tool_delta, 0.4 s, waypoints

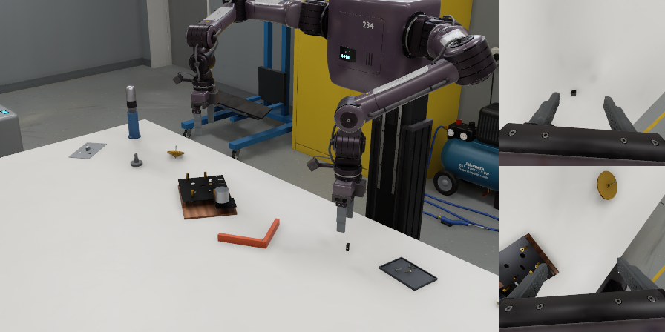R -148 687 1903, 0 100 0, 27 0 96, 110. L 235 766 1410, 0 100 0, 37 0 93, 70. Base. Camera 842, 0 40 92, 100 1 0

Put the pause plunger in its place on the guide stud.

R500500501 L484485532500500494500
